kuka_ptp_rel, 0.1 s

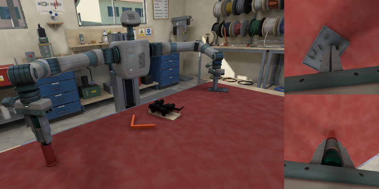R joints 91 71 -85 59 -93 95 -142, 565 -737 119, 0 0 -100, -77 -64 -1, 34. L joints 89 78 -99 108 -94 80 -74, 496 513 16, -1 0 -100, -97 24 1, 3. Torso joints 590. Base. Camera 1245 -705 481, -79 51 -35, 57 82 -7

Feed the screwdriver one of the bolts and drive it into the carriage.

R: PTP_REL {A1 0.80, A2 -0.16, A3 0.21, A4 -0.24, A5 -0.31, A6 0.96, A7 -0.11}
R: GRIP(0.0)
L: PTP_REL {A1 0.03, A2 -0.81, A3 0.66, A4 -0.12, A5 1.60, A6 0.12, A7 0.68}
L: GRIP(0.4)
SET_torso({t1 1.8})
